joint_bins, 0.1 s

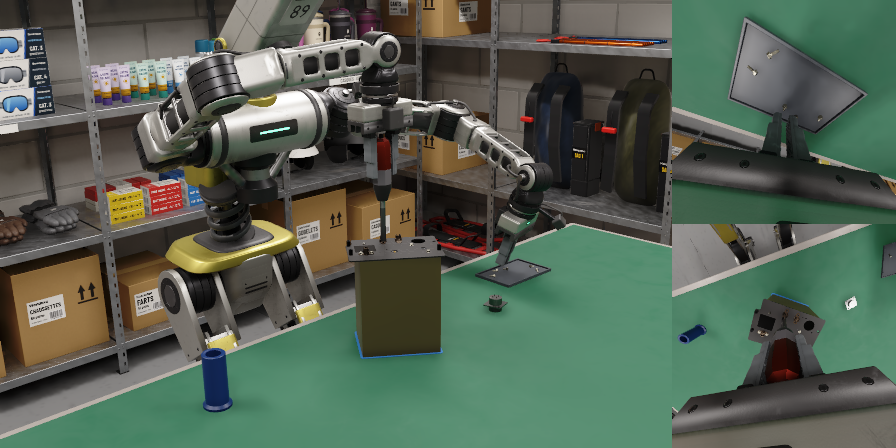R joints 117 10 -91 87 -64 95 -98, 395 23 1085, 1 0 -100, 8 100 0, 33. L joints 56 74 -74 86 -90 90 24, 341 451 791, -32 -7 -95, 22 -97 0, 8. Torso joints 373. Base. Camera 1397 -947 1420, -73 62 -30, 66 75 -4

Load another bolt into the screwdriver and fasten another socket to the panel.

128 128 128 128 128 128 128 53 128 128 128 128 128 128 128 21 128 128 128 128
